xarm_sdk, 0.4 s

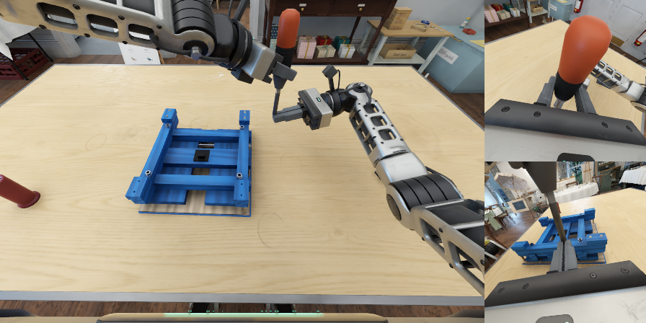R 516 -94 133, -16 97 -17, 99 16 0, 2. L 517 -88 257, 43 -76 -49, -87 -49 0, 36. Base. Head 0 52. Camera 115 0 453, 61 0 -79, 0 -100 0
right.set_servo_cartesian([516.0, -93.8, 132.8, -178.4, -80.4, 97.8])
right.set_gripper_position(12)
left.set_servo_cartesian([517.3, -88.0, 256.9, 179.6, -60.5, -60.1])
left.set_gripper_position(278)
base.move(0.0, 0.0, 0.0)
head.move(0.1, 52.1)

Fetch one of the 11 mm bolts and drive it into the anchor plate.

right.set_servo_cartesian([516.0, -93.7, 134.9, -178.9, -80.8, 98.2])
right.set_gripper_position(3)
left.set_servo_cartesian([517.4, -87.0, 258.8, 179.5, -60.5, -60.0])
left.set_gripper_position(203)
